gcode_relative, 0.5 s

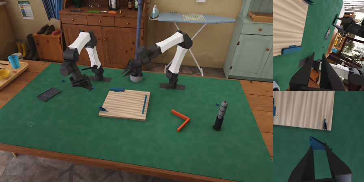R 408 -221 160, 12 40 -91, 92 29 25, 32. L 282 -30 206, 16 -83 -53, 8 -53 85, 21. Camera 1441 267 916, -80 -15 -58, -18 98 0

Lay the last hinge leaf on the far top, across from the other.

T1 G91 G1 X-48.8 Y90.9 Z14.1 A4.6 B0.3 C12.2 S21.8
